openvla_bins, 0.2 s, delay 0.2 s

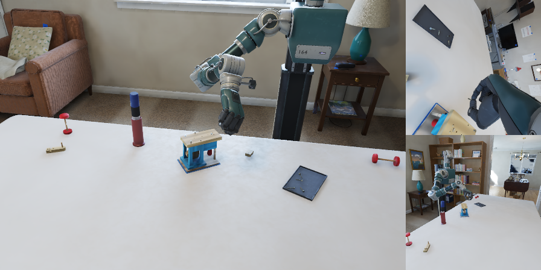R 67 -6 1039, -43 85 30, 43 48 -76, 0, tips 18 40 106, 19 53 108, 7 44 71, -10 41 63, -21 39 57. Base. Camera 662, 1 -86 -51

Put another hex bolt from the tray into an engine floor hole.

106 119 134 124 147 152 0 128 128 128 128 128 128 128 128 128 128 128 128 128 128 128 128 128 128
